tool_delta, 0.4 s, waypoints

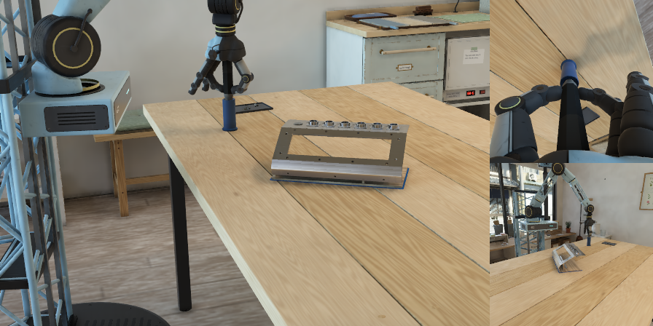R -67 460 2150, -1 100 9, -89 -5 45, 21, tips 0 -26 158, 30 106 171, 0 19 160, -30 94 176. Camera 579, -1 31 95, 100 3 0

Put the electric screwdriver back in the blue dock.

R502500506500500500485t500513494i500500500m500480488r500501500
